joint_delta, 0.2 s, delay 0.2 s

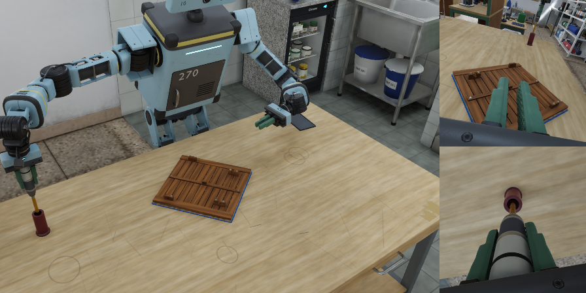R joints 91 87 -70 51 -91 89 -36, 329 -786 225, 2 1 -100, 1 -100 -1, 31. L joints 45 40 -35 106 -63 53 -68, 441 78 217, 5 -99 -16, -100 -5 0, 12. Torso joints 461. Base. Camera 1570 -908 1143, -67 47 -57, 56 83 3

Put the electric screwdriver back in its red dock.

R438490471490552425495470 L499500500500501500500500 B500500500
